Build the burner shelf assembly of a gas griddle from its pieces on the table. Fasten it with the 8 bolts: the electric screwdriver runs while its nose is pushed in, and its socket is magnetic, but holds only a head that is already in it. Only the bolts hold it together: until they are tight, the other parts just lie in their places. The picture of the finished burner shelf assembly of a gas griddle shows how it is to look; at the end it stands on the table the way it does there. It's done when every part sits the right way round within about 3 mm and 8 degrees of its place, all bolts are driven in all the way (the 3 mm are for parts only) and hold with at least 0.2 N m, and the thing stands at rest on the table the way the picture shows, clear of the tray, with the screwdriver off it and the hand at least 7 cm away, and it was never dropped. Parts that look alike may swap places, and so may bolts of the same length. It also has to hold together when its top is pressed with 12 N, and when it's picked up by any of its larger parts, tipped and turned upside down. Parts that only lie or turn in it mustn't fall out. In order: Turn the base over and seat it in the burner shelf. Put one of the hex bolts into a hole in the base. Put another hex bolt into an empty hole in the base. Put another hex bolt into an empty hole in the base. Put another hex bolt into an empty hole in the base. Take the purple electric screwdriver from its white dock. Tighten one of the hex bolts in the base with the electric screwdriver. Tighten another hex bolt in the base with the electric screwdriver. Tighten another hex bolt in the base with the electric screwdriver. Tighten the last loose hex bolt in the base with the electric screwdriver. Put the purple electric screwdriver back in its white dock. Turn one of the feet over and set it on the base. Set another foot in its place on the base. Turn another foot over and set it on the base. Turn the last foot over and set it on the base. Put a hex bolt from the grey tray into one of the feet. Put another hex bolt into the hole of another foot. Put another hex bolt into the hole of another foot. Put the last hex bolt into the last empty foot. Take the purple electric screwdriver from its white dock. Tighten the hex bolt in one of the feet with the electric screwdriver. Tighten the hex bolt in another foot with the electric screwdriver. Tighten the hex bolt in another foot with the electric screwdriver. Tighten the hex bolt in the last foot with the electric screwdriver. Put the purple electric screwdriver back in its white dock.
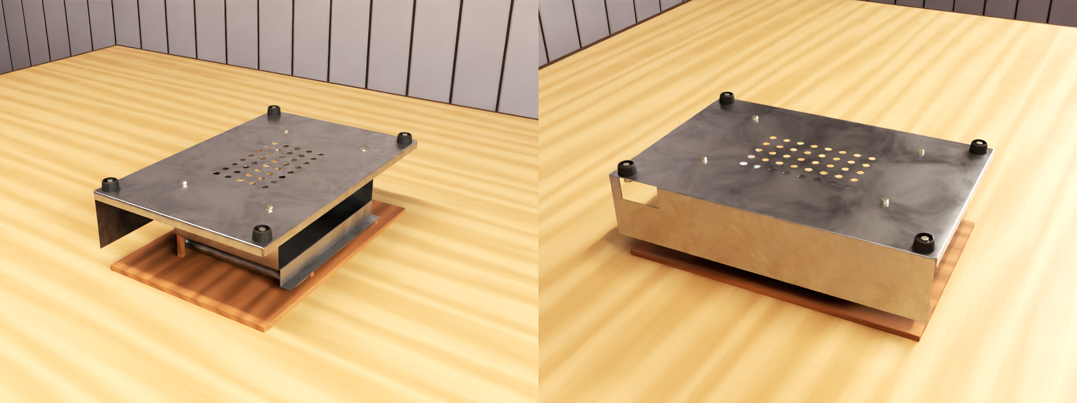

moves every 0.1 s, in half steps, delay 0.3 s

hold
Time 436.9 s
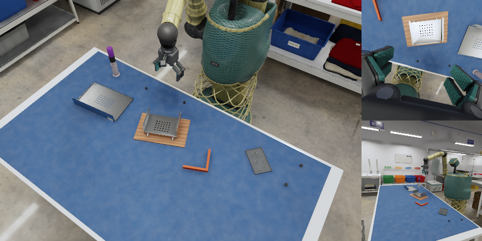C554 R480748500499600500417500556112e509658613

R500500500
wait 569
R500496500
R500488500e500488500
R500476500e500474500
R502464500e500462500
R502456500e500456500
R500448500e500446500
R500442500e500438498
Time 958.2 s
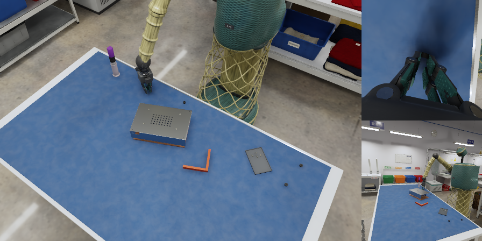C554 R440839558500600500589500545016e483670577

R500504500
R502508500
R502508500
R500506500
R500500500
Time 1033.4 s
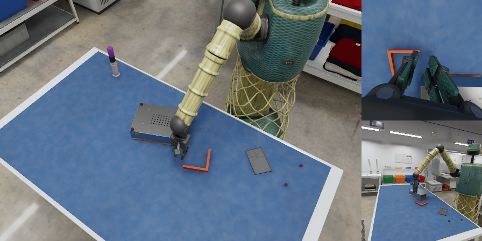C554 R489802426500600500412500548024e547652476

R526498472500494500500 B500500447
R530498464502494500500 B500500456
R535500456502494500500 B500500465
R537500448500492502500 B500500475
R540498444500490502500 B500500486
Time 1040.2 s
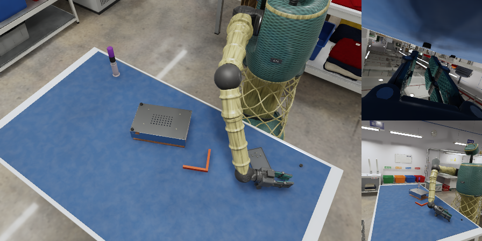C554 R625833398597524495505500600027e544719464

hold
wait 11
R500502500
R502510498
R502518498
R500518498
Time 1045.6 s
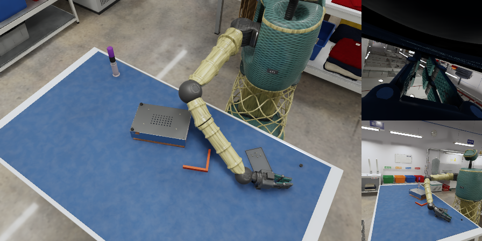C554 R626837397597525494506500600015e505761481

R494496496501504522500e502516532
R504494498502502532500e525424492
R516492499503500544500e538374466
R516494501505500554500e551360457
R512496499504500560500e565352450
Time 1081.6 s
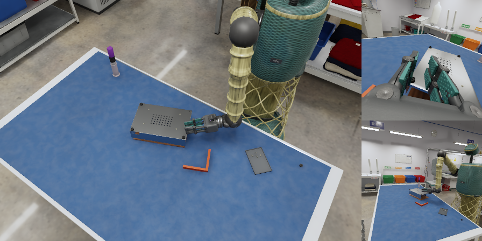C554 R505804459403525495497511599025e554672477

R593540492484512437500
R599538484486508439500
R601532480488506441500
R604524479487506445500
R604518475487504447500
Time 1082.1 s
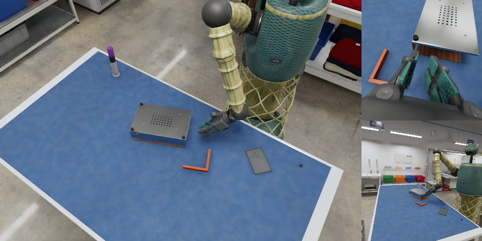C554 R526814459433574499520519596025e529662493

R604512473489502449500
R604506473489500451500
R604500473489498451500
R604496471489498453500
R602488468489498455500
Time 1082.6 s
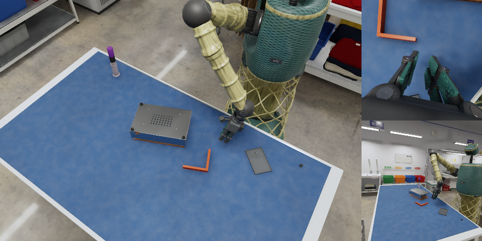C554 R551819454470595493531517594025e510668501

R602484470489496455500
R600480470487496455500
R598476468487496455500
R596472468487494455500
R596468470487494457500
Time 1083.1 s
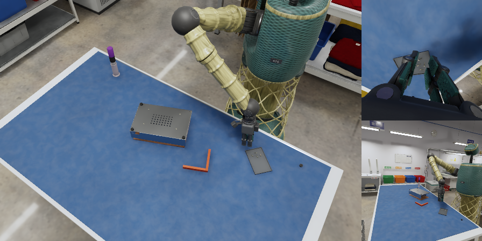C554 R583816446515597483535511593025e499678504

R594464472487496457500
R594458472485496455505
R592456472485496455500
R592458472487496453500
R596466470489498449497
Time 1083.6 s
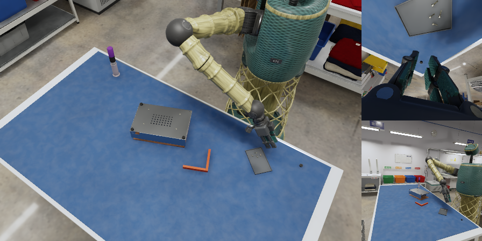C554 R609807438552581474535508593025e493691502

R598476468491500445500e508592462
R588506470493500447500e533574448
R576538471495502454500e550572439
R558568478494502464500
R537592488493500478500
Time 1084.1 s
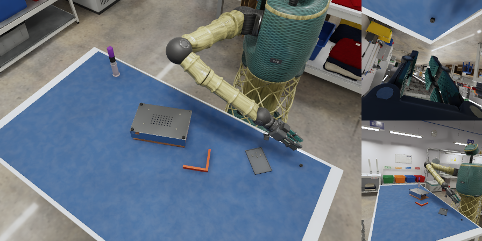C554 R635798430582548469535501594027e492709495

R520596495493498488500e528592472
R516592499492496495500
R518582499492496499500
R516566497
R510552497
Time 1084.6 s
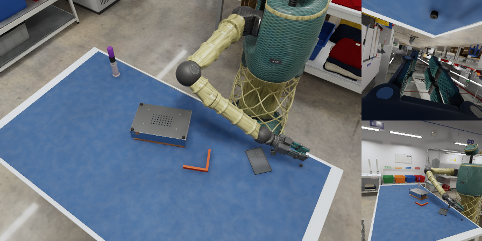C554 R647818426591526468533498594027e503732483

R510538497500500500500
R508522499
hold
hold
hold
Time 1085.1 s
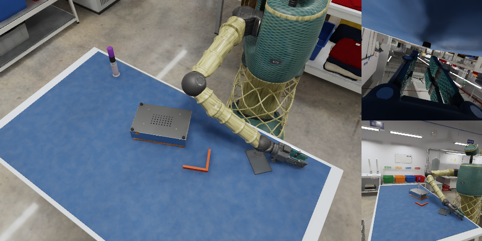C554 R651832426592524469531500595027e509744479

hold
hold
hold
hold
hold
hold
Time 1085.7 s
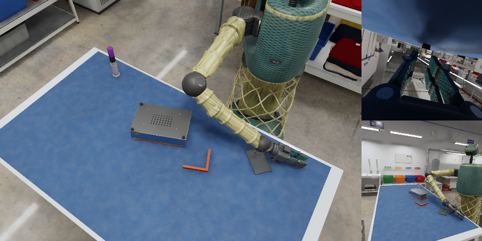C554 R651833426592525469532500595027e509745479

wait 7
R500504498
R500512498
R500518498
R500518498
R502512500
R502506500
hold
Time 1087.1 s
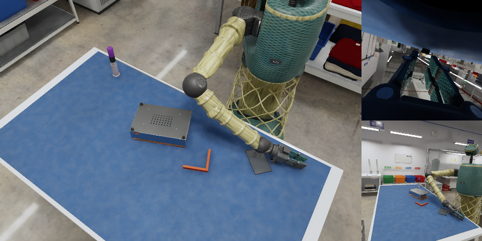C554 R651836425592525469532500595027e510746478

hold
R500500502500500500483
hold
hold
hold
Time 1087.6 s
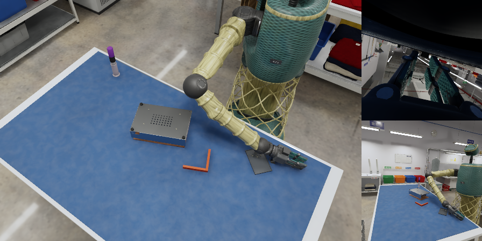C554 R651837425592525469532500595026e511748478

hold
R502498500500500500493
hold
R500500500
hold
hold
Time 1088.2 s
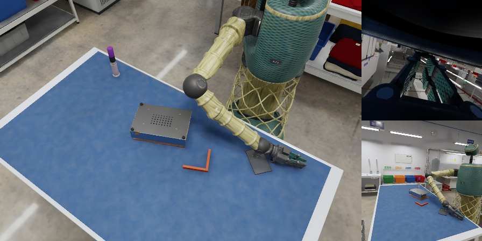C554 R651837425592525469532500595015e510748478

hold
R502496500502500506500
R504490498505500514500
R508488497508500527500
R510490497512500535500e525434484
R512492499514500539500
R512494497514500539500
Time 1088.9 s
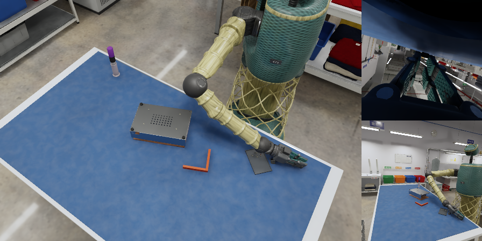C554 R651836425591530470532500595015e511745478

R510500497516500539500e627344460
R508496495515500545500
R508498497517500549500
R510498493519500553500
R510506493520500557500e654416498
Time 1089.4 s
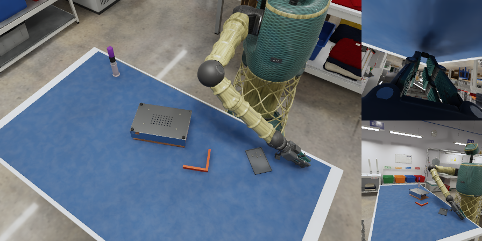C554 R654835424575561475532500595015e530716470

R508508493518500559500e654438502
R512510497518500557500
R510512497517500551500e601502494
R506510496513502541500e567520490
R504510496510502531500e543528491
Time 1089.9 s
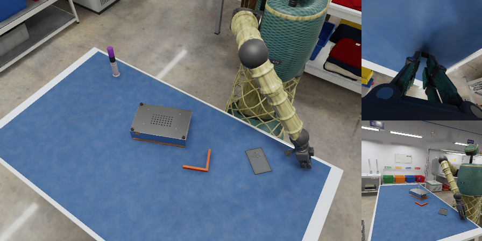C554 R656836423536592488531500595015e569689468

R504510498507500522500e529528492
R504506498503500514500
R502502498
hold
hold
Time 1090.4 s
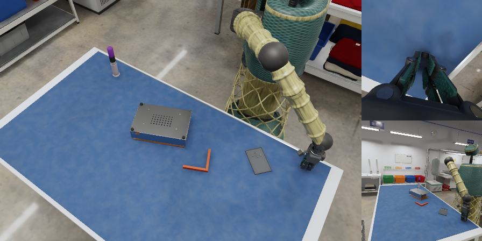C554 R658838423502600500532500595015e586694466

hold
hold
R500502500e486512495
R500506500
R500508500e482520493
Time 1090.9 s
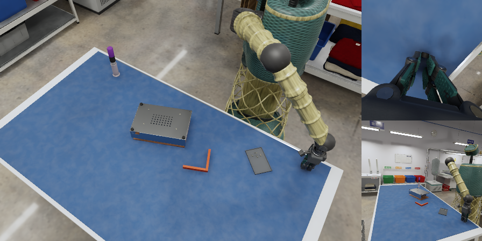C554 R658839422499600500532500595015e587694466

R500508500
R500500500e506496502
hold
hold
hold
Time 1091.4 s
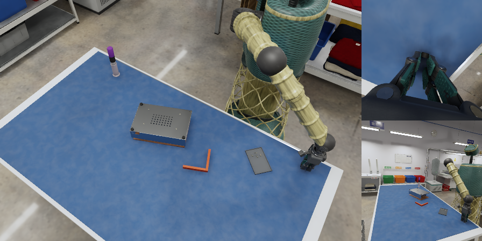C554 R658840422499600500532500595015e584697465

hold
hold
R500500500500500500515
R500500500500500500511
hold
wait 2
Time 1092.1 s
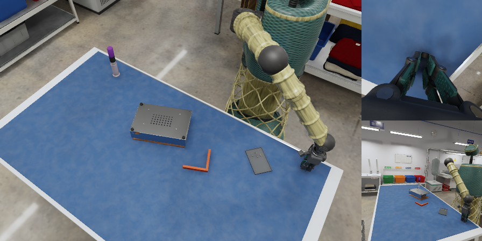C554 R658840422499600500532500595022e585696465

hold
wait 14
R494500504e486504497
R484500507e464510496
R471498510
R465498512e462498502
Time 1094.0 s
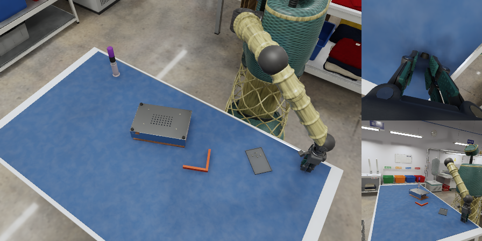C554 R658840422499600500532500595027e585696465

R465500514
R469502512
R477500509
R490498503500502500500
hold
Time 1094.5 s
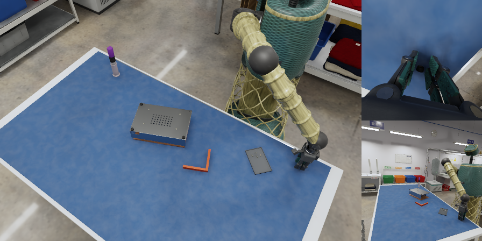C554 R650840425499600500532500595027e576696465

hold
R500500500502500500483
hold
hold
hold
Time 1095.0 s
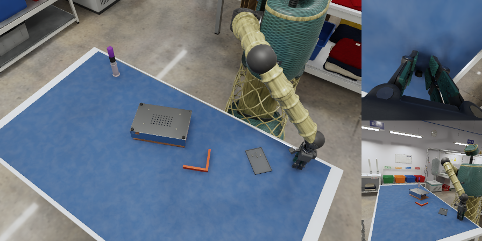C554 R647839426499600500533500594026e574695465

hold
R500500500500500500494
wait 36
R500486500
R500466502
R483460509501498508500e503462512
R463466520505498518500
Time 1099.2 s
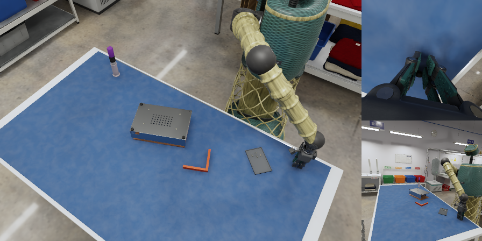C554 R647839426499600501533500594015e573696465

R442472530506498528500
R425476541508498535500
R415476545510498537500e503474512
R411476546510496539500e493482510
R407476548510496537500
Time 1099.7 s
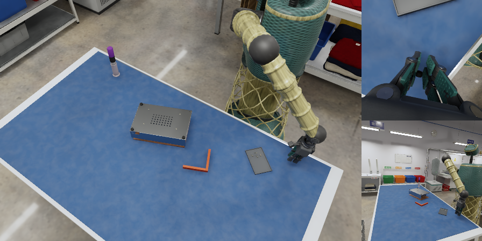C554 R638830431484599503531502595015e575686469

R407476550510498537500e507472512
R409474548510498537500e490486507
R407474546508498537500
R407476546508500535500
R411476548510500535500
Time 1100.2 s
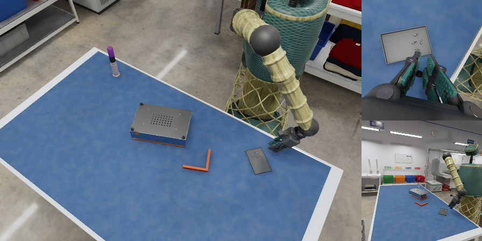C554 R613823443453588509527505596015e575678472

R411476550510500535500e484502501
R409476546510500533500e468508498
R407478546512500531500
R411476548512502533500
R415472549510504533500
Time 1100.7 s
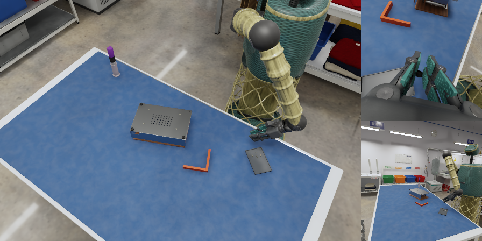C554 R588816456428568514524506597015e573675475

R411474546510504531500
R407476548512504531500
R409476550512506531500e470516494
R413474549512508531500e450522493
R409476548514508529500
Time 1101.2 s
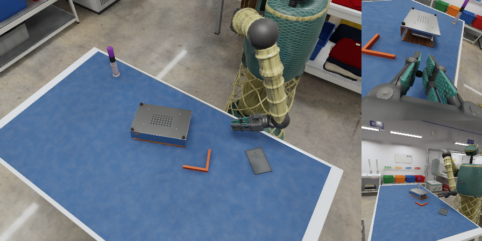C554 R563810468413544521525504597015e572673476

R409474548514510529500
R415474549514512529500
R415476549512512527500
R411478546512514525500e497514492
R411476546511518521500
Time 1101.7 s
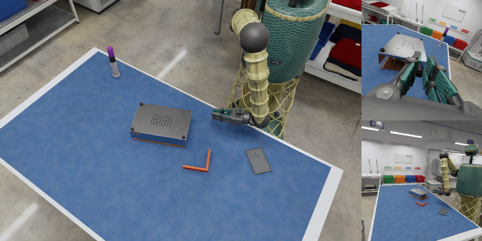C554 R538802481407516532532500595015e564676475

R417476545507522516500
R429484540503522508500
R442494532500520502500
R465508520498514500500
R488520507
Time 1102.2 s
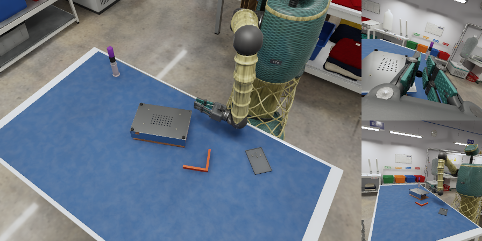C554 R515796493412495548548499588015e558679474

R500520502500502500500
hold
hold
hold
hold
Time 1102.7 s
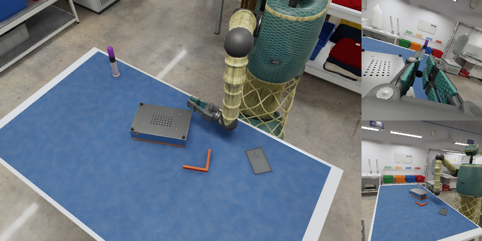C554 R509799497417496555555500583015e550682474

hold
hold
hold
hold
hold
hold
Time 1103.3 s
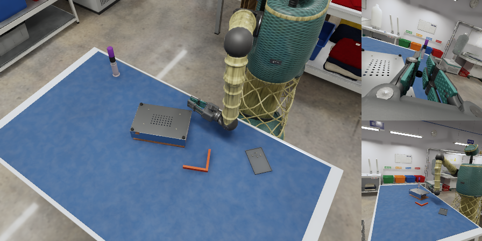C554 R508799497417496555555500583015e550682474

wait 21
R500506500
R500518500
R500530500
R500540500
R502542500
R502542502
R500536502
R500528502
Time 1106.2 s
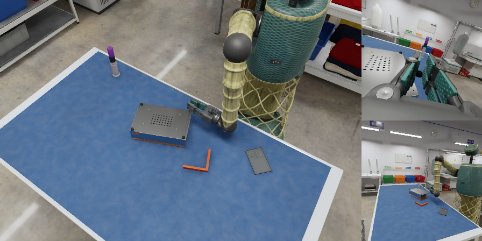C554 R508805497417496555555500583015e550688472

R500518500
R500508500
hold
hold
hold
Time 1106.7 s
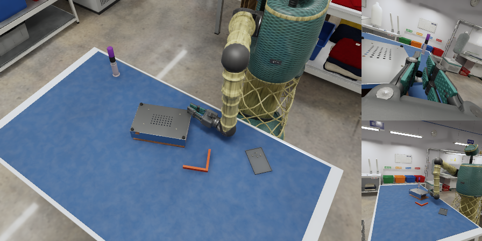C554 R508814497417496555555500583015e549697468

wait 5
R500504500
R500508498
R500508498
R502506500
R500500500
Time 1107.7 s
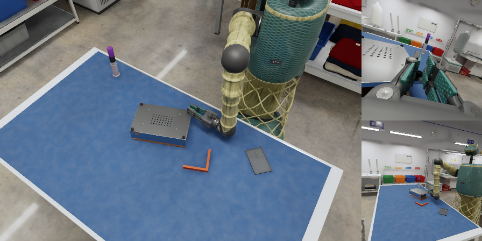C554 R508815497417496555555500583015e549697468

hold
hold
hold
hold
hold
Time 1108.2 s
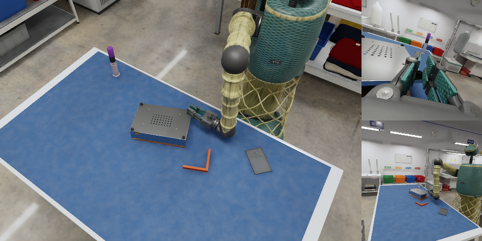C554 R508815497417496555555500583015e549698468

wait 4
R502498500500500500514
R502498500500500500509
hold
hold
hold
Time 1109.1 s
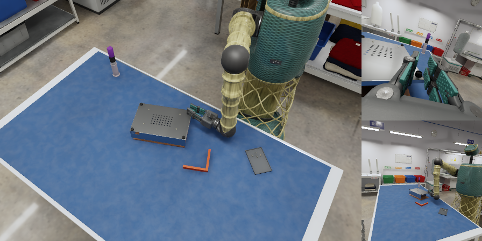C554 R508815497417496555555500583031e549698468

hold
hold
hold
hold
hold
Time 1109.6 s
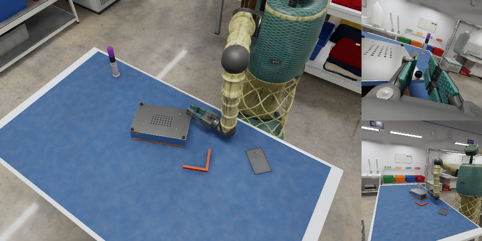C554 R508815497417496555555500583024e549698468

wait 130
R500492502
R500478502
R500464496500498498500
R497458488498494496500
R494468474499488488500
R489484455499478480503
R486496437498470476503
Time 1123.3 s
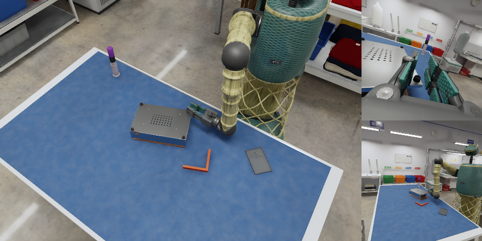C554 R508811497416496555555499584024e549693470

R489504425496462470494
R498506412496456468500
R506506402494454470500
R516506399492452471500
R525504397492452475500
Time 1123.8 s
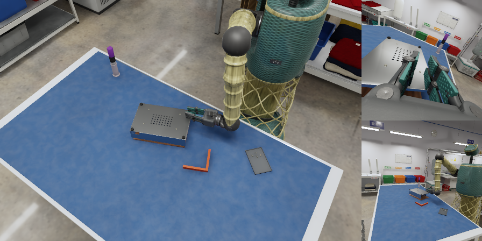C554 R506807485408511538538493592023e548680476

R530502400491454479500
R538500402491454481503
R544496405493452484500
R550494409493452484494
R556490413493454486500
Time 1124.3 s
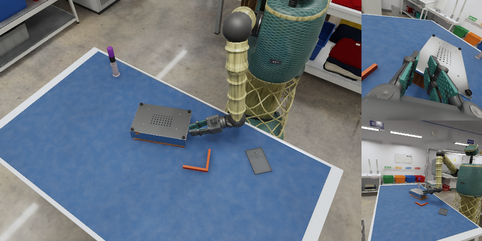C554 R511808456408538492490495599022e548669482

R559488418493456486495
R567488422493454486500
R573486425493454488500
R579486431493454488500e479492515
R582486437493454488500
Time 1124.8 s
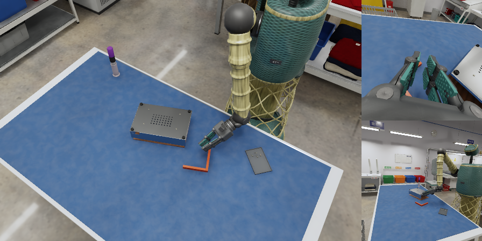C554 R525807431425549454450504586018e549663486

R586486443493454488500
R589486450493454488503
R595486458495454486500
R596486464495454486500
R598484472493456484495e437516512
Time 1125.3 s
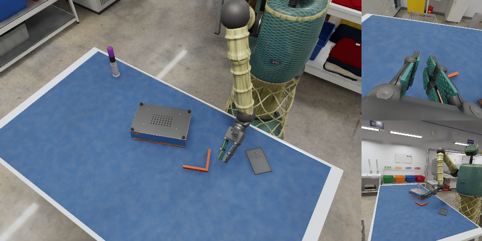C554 R547803413457552426420516558018e545661489

R600482478493456484500
R601480486495454482500
R603480493495454482500
R600478502497454482500
R600476510497454480500
